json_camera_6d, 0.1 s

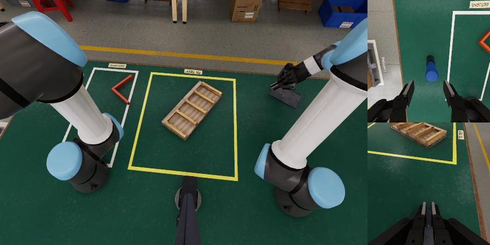R 464 -187 991, -67 40 62, -9 -88 47, 8. L -657 -237 772, 0 47 88, 99 9 -4, 58. Camera 845, 0 -47 -88
{"right": {"position": [0.464, -0.187, 0.991], "rotation": [-0.738, -0.261, -0.622, -0.089, -0.877, 0.473], "gripper": 0.008}, "left": {"position": [-0.657, -0.237, 0.772], "rotation": [0.104, -0.879, 0.466, 0.995, 0.094, -0.045], "gripper": 0.058}}

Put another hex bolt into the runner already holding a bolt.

{"right": {"position": [0.478, -0.182, 1.001], "rotation": [-0.740, -0.278, -0.613, -0.063, -0.878, 0.474], "gripper": 0.009}, "left": {"position": [-0.657, -0.237, 0.772], "rotation": [0.104, -0.879, 0.465, 0.995, 0.094, -0.044], "gripper": 0.058}}
